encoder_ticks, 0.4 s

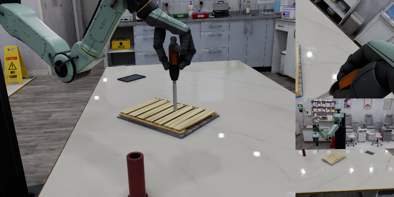R joints 20 51 90 23 -107 -28, 746 -147 264, 4 -3 -100, 94 35 2, 19, tips 21 36 148, 31 73 150, 9 76 150, -14 52 67. Torso joints 521. Base. Camera 870 -999 445, -23 92 -32, 97 22 -5
2277,2629,3072,2315,826,1735,19,21,36,148,31,73,150,9,76,150,-14,52,67,521,0,0,2048

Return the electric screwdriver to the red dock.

2371,2666,3021,2346,821,1687,4,24,75,131,27,53,141,7,55,140,-14,52,67,521,0,0,2048
